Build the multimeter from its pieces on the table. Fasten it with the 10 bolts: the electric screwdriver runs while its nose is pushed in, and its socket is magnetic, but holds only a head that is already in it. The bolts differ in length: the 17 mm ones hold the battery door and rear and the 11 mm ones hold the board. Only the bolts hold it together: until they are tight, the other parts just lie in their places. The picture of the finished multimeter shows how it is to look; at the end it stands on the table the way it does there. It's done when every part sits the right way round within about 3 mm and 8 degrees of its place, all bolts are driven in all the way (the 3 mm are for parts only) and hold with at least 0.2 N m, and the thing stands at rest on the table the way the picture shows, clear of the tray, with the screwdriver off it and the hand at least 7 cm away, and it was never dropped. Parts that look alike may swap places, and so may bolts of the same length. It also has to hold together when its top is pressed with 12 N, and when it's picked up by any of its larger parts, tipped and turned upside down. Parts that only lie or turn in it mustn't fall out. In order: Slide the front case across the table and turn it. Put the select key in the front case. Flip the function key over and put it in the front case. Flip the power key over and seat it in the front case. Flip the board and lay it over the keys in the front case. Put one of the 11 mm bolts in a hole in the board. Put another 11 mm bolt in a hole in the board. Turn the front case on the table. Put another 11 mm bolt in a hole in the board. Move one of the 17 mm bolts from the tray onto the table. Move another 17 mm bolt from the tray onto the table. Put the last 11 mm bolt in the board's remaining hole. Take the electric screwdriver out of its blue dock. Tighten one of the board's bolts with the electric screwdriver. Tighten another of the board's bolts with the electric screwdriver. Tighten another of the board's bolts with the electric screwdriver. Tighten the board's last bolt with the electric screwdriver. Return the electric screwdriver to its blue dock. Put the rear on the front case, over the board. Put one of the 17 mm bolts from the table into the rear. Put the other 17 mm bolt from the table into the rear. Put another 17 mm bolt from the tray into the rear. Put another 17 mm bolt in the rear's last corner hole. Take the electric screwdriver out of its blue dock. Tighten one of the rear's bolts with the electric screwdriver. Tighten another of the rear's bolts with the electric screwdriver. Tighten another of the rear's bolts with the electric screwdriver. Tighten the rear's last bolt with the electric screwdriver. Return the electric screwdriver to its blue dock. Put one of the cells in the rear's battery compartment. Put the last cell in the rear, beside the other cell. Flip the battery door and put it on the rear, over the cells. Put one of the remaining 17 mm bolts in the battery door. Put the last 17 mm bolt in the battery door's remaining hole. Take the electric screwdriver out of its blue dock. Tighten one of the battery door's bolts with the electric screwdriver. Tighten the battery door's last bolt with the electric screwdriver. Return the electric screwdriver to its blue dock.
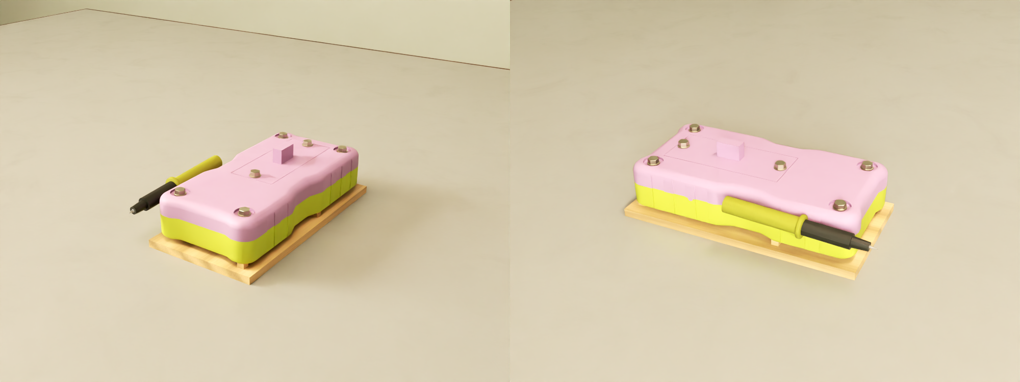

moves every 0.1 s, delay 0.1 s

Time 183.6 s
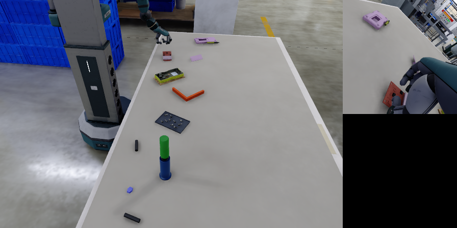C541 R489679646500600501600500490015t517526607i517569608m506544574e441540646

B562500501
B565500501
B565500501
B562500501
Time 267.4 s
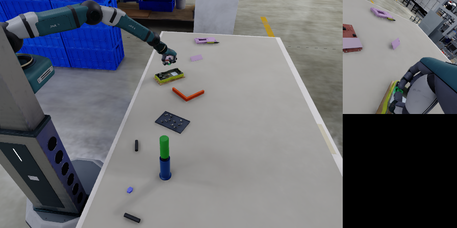C541 R498681574496599510590500544002t517534606i519558608m507544567e414582511

B493500500
hold
hold
hold
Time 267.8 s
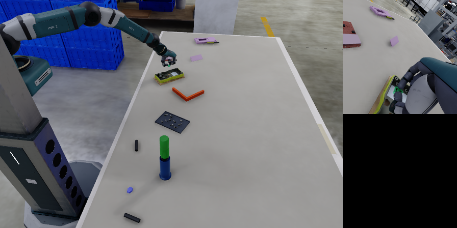C541 R497681571496599510590500544002t517534606i519558608m507544567e414582508

hold
hold
hold
hold
hold
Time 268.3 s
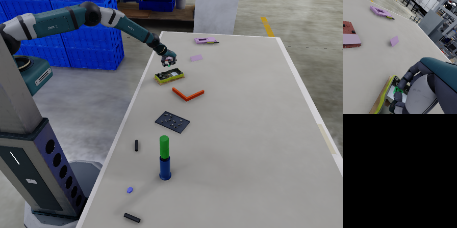C541 R497681571496599510590500544002t517534606i519558608m507544567e414582508

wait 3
R499504499
R499511497
R499515495
R499515495
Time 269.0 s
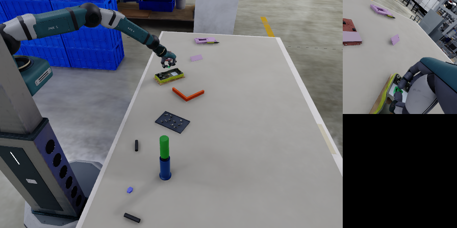C541 R497684570495599510590500544002t517534606i519558608m507544567e414583508

R499511497
hold
R500501499
R500500499
